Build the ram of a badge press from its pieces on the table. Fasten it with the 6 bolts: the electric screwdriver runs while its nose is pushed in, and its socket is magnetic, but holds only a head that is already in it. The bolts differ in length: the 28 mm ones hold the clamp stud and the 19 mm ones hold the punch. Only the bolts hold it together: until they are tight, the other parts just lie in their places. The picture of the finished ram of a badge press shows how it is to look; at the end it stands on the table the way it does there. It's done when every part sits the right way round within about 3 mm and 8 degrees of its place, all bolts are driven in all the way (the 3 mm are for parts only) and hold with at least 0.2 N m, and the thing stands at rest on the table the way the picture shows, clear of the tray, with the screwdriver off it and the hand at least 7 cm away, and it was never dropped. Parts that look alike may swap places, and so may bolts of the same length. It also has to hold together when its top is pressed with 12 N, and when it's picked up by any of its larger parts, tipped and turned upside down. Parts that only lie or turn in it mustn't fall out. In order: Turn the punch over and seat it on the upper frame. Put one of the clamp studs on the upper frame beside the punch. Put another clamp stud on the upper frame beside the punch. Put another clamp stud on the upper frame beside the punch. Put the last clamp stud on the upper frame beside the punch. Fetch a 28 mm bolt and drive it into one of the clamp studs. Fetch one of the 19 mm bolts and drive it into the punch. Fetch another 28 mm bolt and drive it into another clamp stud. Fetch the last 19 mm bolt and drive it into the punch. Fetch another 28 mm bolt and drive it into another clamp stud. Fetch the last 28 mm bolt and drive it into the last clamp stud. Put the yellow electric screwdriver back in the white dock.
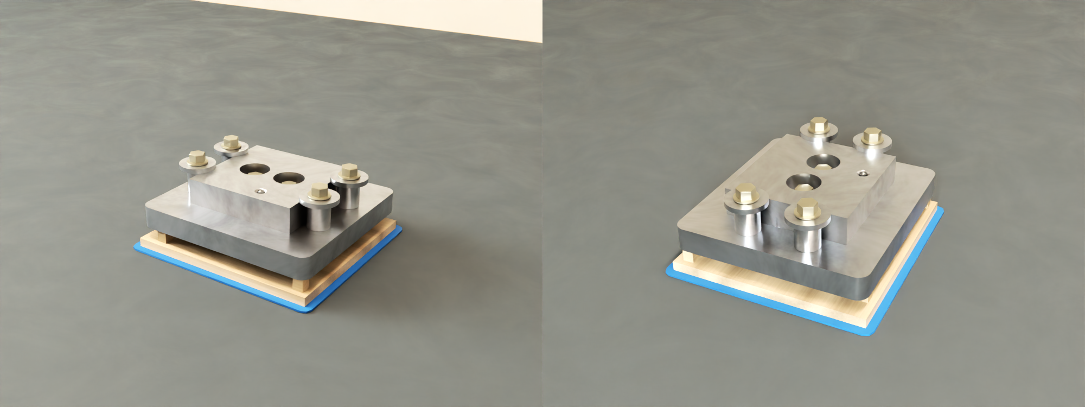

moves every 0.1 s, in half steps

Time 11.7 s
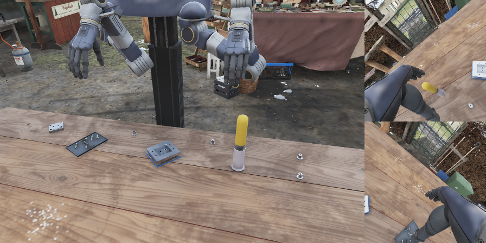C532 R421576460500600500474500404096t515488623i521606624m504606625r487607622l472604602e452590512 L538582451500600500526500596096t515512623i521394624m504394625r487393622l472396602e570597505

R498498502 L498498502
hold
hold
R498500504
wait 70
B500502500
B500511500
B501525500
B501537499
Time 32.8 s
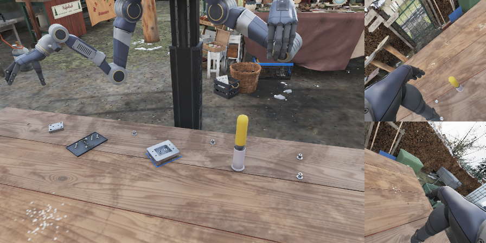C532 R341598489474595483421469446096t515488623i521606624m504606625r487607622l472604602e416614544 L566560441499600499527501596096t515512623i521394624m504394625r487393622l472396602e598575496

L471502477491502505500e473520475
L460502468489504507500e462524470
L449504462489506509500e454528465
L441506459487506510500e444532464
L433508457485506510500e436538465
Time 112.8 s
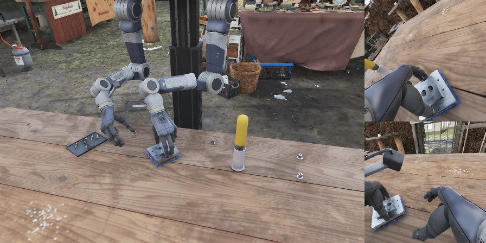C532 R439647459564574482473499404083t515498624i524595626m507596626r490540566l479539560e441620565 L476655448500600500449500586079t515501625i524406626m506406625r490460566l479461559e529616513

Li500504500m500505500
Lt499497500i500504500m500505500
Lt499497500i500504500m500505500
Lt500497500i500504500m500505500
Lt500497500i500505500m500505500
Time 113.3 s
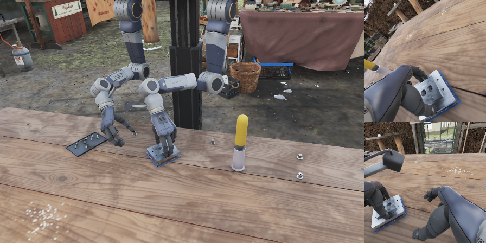C532 R439647459564574482473499404083t515498624i524595626m507596626r490540566l479539560e441620565 L476655448500600500450500587067t515495625i523413625m506415625r490460566l479461559e529616513

Lt500497500i500505500m500505500
Lt500497500i500505500m500505500
Lt500497500i500505500m500501500
Lt500497500i500505500
Lt500497500i500499500m500499500
Lt500496500i500502500m500503500
Lt501483498i499509499m500510498r500500498l500500498
Lt502470495i499517498m500516496r500500497
Lt502466493i499519497m500518495l501500497
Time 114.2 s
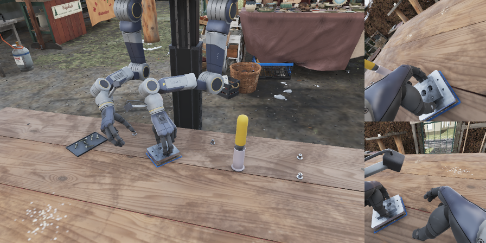C532 R439647459564574482473499404083t515498624i524595626m507596626r490540566l479539560e441620565 L476655448500600500450500587054t515489625i523419625m506419625r490460565l479461558e529616513

Lt503464491i499521496m499520494r500500497
Lr500500497l501499498
Ll500500498
Lr500500497l500500498
Ll500500498
Lr500499497l500499498
Ll500499498
Lr500499498
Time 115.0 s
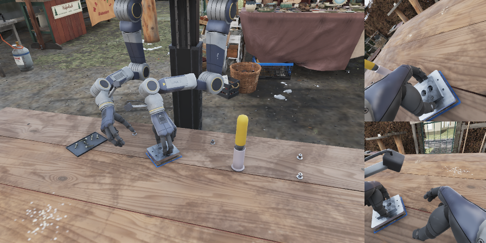C532 R439647459564574482473499404083t515498624i524595626m507596626r490540566l479539560e441620565 L476655448500600500450500587053t515488624i524420625m506420625r490459558l479460553e529616513

Lr500499498l500499499
Ll500499499
L500496502r500499499
L500494502r499499499
L500488502m500520495
L500480502
L500478502
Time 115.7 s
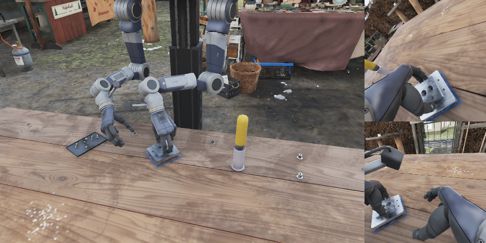C532 R439647459564574482473500404083t515498624i524595626m507596626r490540566l479539560e441620565 L476653449500600500450500587053t515489624i524421625m507421625r490458556l479459551e529616513

L500480502i498520496
Lt502463491
hold
hold
hold
Lt503463491
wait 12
Lt504463491
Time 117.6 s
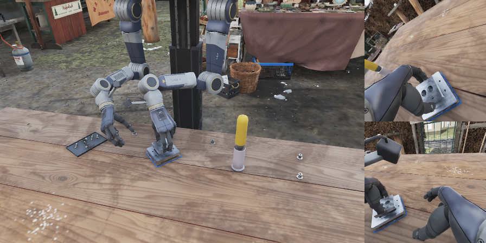C532 R439647459564574482473500404083t515498624i524595626m507596626r490540566l479539560e441620565 L476651449500600500450500587053t515489624i524421625m507421626r489458556l479459551e528616513

hold
hold
hold
Lt502463491
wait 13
L500498502500498502500
L498502502
